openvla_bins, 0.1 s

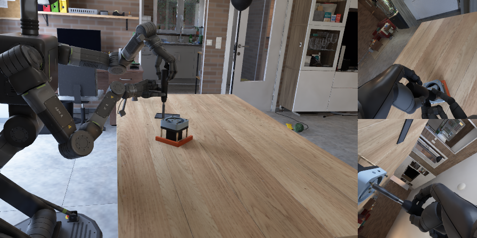R -73 -118 1344, 100 9 -1, 4 -32 95, 23, tips 15 27 124, 25 65 126, 6 65 125, -10 43 56, -22 42 51. L -64 -188 1317, -8 94 33, -95 -17 25, 25, tips 15 -25 124, 24 -64 125, 7 -67 125, -10 -43 56, -22 -42 51. Base. Camera 536, 5 -95 -31

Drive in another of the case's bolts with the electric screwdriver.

128 129 128 128 128 128 21 128 128 128 128 128 128 128 128 128 128 128 128 128 128 128 128 128 128 128 128 128 28 128 128 128 128 128 128 128 128 128 128 128 128 128 128 128 128 128 128
